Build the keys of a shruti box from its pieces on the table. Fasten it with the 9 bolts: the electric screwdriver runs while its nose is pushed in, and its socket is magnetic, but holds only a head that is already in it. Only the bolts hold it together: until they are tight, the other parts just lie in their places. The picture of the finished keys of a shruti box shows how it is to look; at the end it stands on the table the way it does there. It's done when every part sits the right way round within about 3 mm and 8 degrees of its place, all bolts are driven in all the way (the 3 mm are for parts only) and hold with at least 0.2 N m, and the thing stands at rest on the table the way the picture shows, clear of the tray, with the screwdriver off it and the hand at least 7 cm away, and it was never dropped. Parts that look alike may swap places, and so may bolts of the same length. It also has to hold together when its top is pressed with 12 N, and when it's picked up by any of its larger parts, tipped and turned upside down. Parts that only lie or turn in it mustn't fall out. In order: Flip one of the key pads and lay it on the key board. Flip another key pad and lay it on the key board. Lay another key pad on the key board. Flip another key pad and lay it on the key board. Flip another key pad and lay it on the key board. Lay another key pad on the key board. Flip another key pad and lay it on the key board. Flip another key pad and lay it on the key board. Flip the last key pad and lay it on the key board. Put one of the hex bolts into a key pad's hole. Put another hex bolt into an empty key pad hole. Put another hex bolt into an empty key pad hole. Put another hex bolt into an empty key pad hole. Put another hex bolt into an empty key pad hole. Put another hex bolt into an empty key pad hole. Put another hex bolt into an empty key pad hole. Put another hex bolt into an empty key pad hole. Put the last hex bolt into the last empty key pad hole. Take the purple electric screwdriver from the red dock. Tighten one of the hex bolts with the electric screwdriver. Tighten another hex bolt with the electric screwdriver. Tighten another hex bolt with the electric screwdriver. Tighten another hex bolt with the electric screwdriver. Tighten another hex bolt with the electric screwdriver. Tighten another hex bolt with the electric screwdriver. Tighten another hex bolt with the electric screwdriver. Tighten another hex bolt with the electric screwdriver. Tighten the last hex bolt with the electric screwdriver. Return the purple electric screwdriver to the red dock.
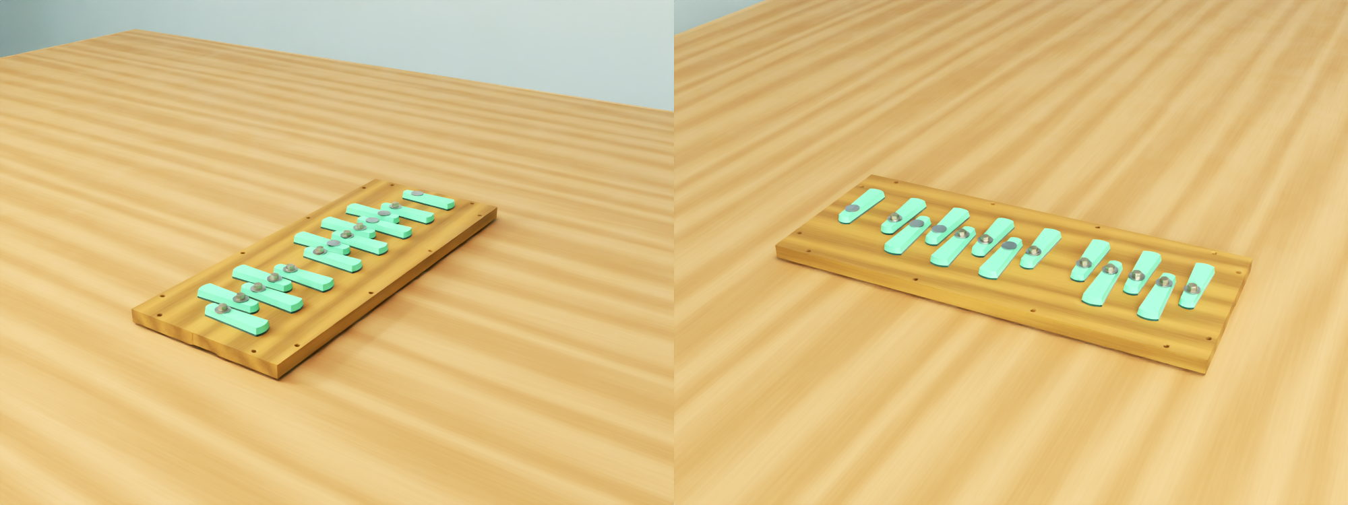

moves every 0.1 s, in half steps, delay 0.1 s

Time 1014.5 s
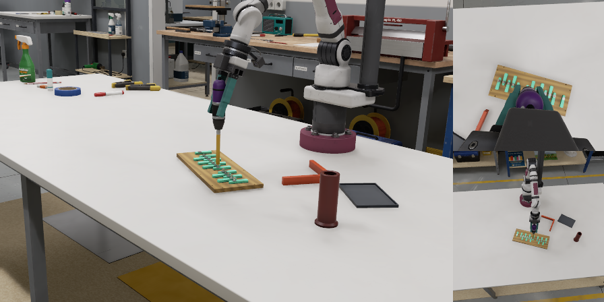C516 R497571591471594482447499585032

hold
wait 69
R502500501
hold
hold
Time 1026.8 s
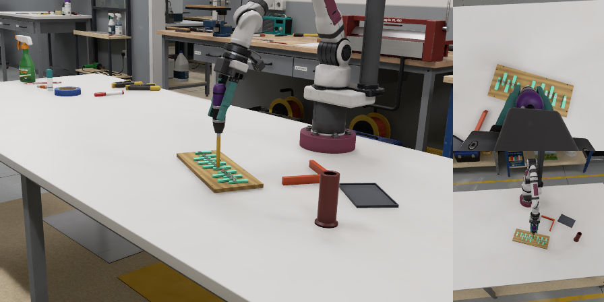C516 R498574591471594482447499585032

hold
hold
hold
R500508503
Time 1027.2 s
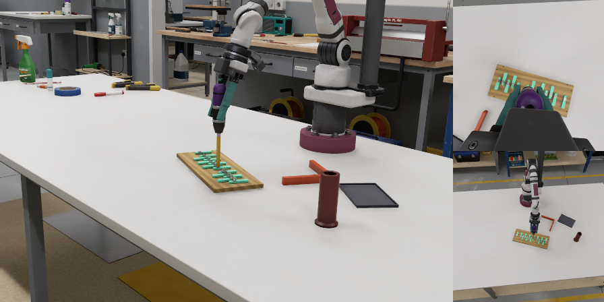C516 R498574591471594482447499585032

hold
R500508500
hold
hold
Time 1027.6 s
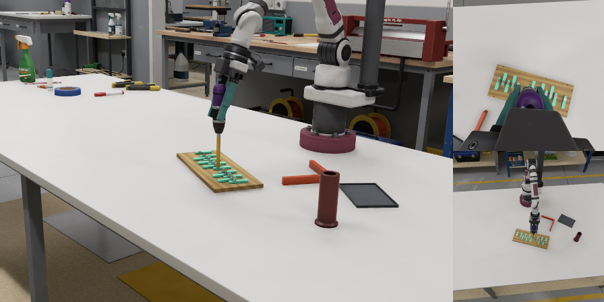C516 R498574591471594482447500585032

hold
R500508500
hold
hold
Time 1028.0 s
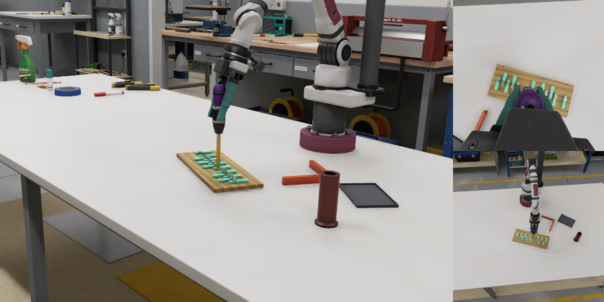C516 R498574590471594482447500585032

hold
R500508500
hold
hold
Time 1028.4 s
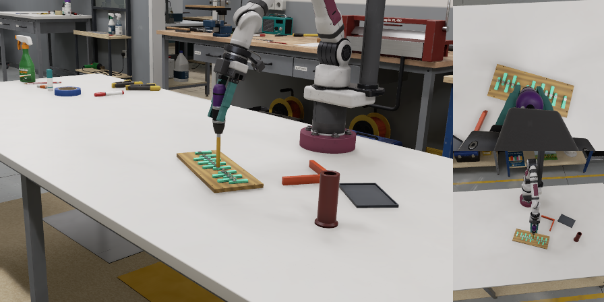C516 R498574590471594482447499585032

hold
hold
hold
hold
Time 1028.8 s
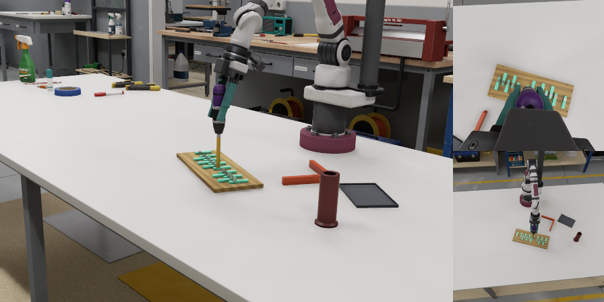C516 R498574590471594482447499585032

hold
hold
hold
hold
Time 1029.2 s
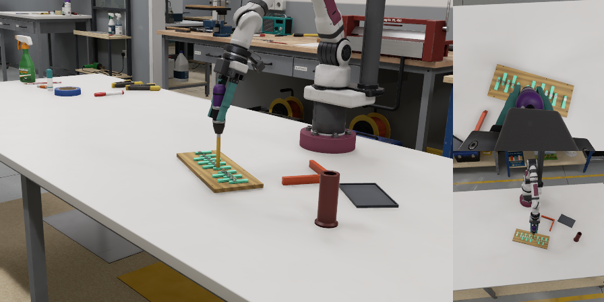C516 R498574590471594482447499585032

hold
hold
hold
hold
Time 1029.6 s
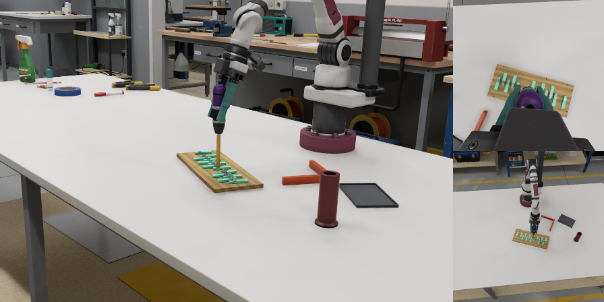C516 R498574590471594482447499585032

hold
hold
hold
hold
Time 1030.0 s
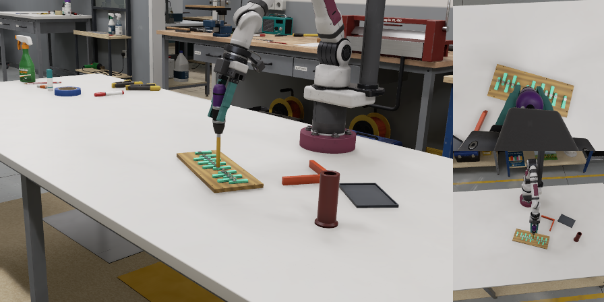C516 R498574590471594482447499585032

hold
hold
hold
hold
hold
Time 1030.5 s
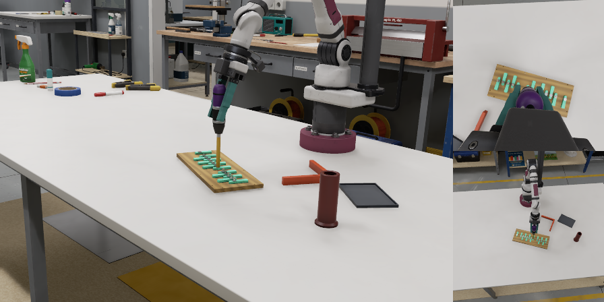C516 R498574590471594482447499585032

hold
hold
hold
hold
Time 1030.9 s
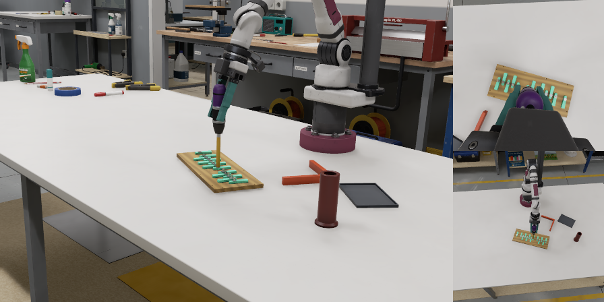C516 R498574590471594482447499585032

hold
hold
hold
hold
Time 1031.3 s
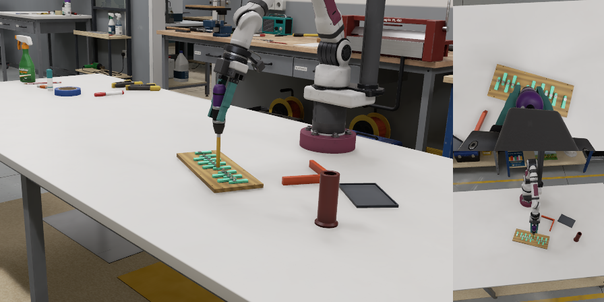C516 R498574590471594482447499585032

R500502500
R500498500
R500498500
R500500497
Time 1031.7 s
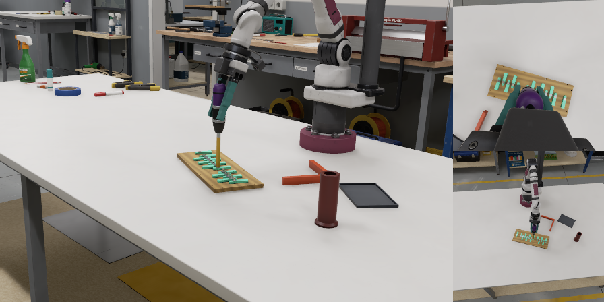C516 R498573590471594482447499585032

R502500494504500501500
R506500492508500503500
R510500487508500506500
R510500483512500507500
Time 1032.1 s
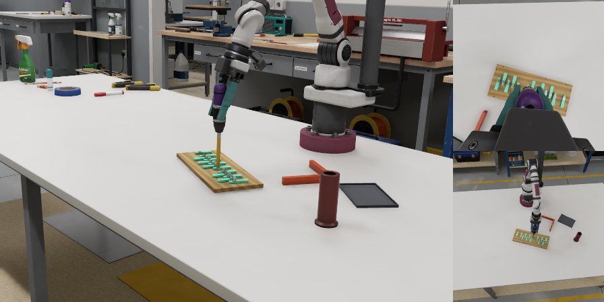C516 R498573589469594486447496585032

R512500481514500508500
R511502478514500508500
R512502477514498508500
R512504477513498510500
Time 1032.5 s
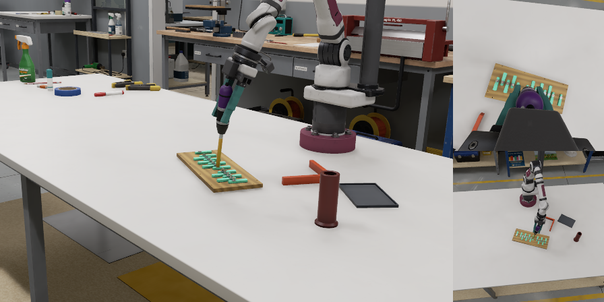C516 R500573586462592498449481584032

R510502480511500508500
R508502483511500506500
R508502486508498506500
R507500488506498505500
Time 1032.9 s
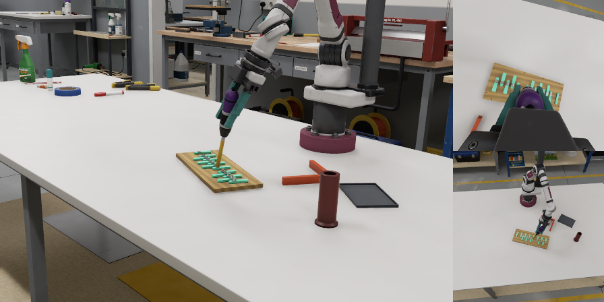C516 R502574582456589508450468581032

R505498494503500502500
R503496500502500501500
R502492501
R498488503497500498500
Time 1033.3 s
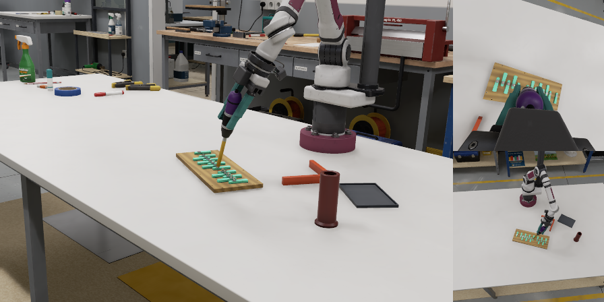C516 R504574580453588511451464579032

R491482508486500492500
R489480512476500485500
R487484510470500483500
R486490509472500484500
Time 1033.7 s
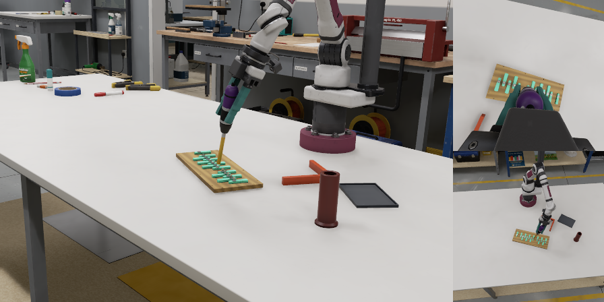C516 R502571582459591502449475582032

R486494509475500487500
R487496510481500488500
R494498508489500494500
R498500506
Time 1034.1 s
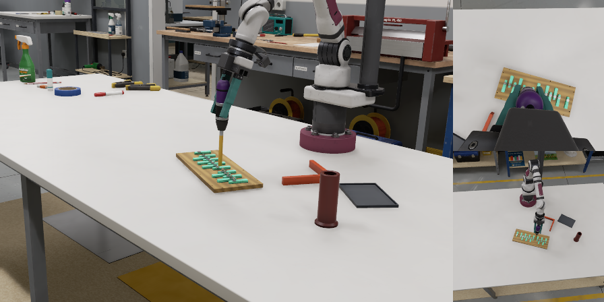C516 R499570584470594484447497585032

hold
R500498500
hold
hold
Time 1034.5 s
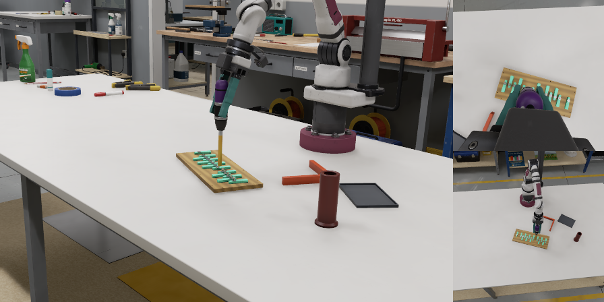C516 R499570585470594483447499585032

hold
hold
hold
hold
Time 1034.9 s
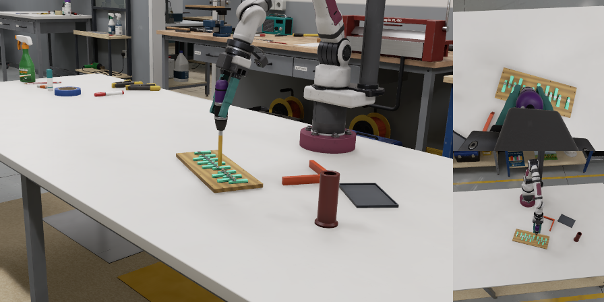C516 R499570584470594483447499585032

hold
hold
hold
hold
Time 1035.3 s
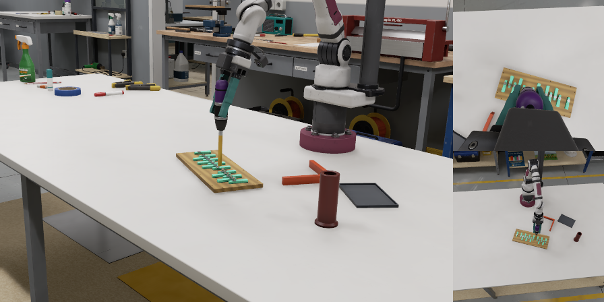C516 R499570585470594483447499585032

hold
hold
hold
hold
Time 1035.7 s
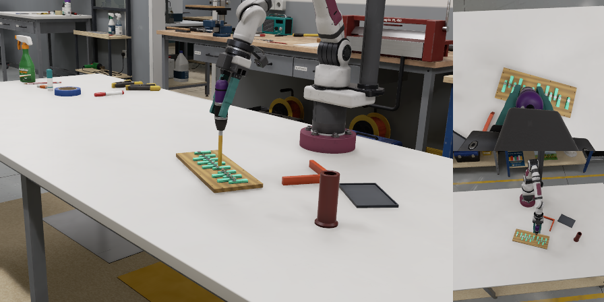C516 R499570585470594483447499585032

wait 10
R504498495
R507498490
R509500492
R508500493498500499500
